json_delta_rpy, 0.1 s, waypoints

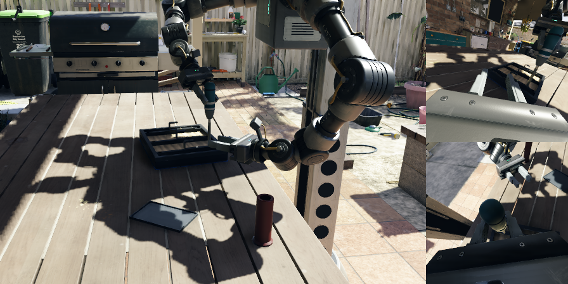R 324 128 211, -47 61 -64, 79 61 0, 36. L 312 323 131, 81 -58 -2, -58 -81 1, 40. Base. Camera 407 1458 543, -7 -94 -34, -100 7 2

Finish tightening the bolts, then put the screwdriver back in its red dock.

{"right": {"position": {"x": 0.1, "y": -0.7, "z": 4.9}, "rotation": {"roll": 0.0, "pitch": 0.0, "yaw": 1.0}, "grip": 0.24}, "left": {"position": {"x": -0.1, "y": -0.3, "z": -0.1}, "rotation": {"roll": 0.1, "pitch": -0.4, "yaw": 0.0}}, "base": {"forward": 0.1, "left": 0.1, "turn_left": 0.0}}
